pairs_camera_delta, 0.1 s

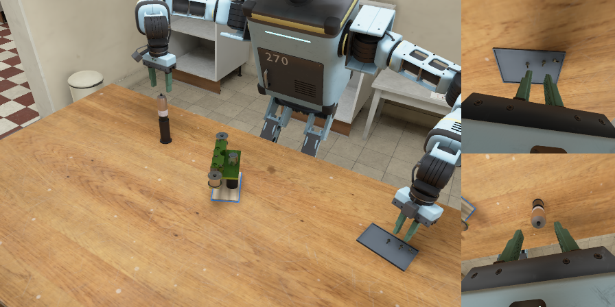R -247 -242 1313, -4 79 61, -85 -35 40, 59. L 483 224 1037, -17 86 49, 57 49 -66, 23. Base. Camera 861, 3 -79 -61

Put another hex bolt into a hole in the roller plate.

R: position x=+0 y=+0 z=+0 | L: position x=+13 y=+12 z=+11 rotation rx=+2.3 ry=-2.9 rz=-2.5 | base forward=+0 left=+0 turn_left=+0.0
